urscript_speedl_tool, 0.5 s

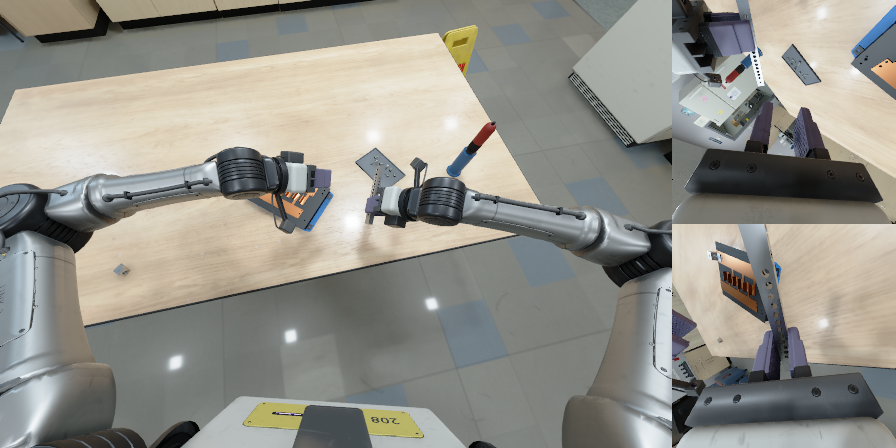R 94 499 239, -56 76 32, 80 60 -3, 14. L -36 431 279, 71 60 36, -70 55 46, 28. Base. Camera 644, 0 93 36, 100 0 0

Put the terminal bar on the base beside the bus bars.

speedl(in_tool([-0.020, -0.128, 0.032, 0.30, 0.19, -0.53]), a=5) # right
rq_move(255) # right
speedl(in_tool([0.008, -0.042, 0.020, 0.04, 0.07, -0.15]), a=5) # left
rq_move(178) # left
set_base([0.000, 0.000, 0.000])
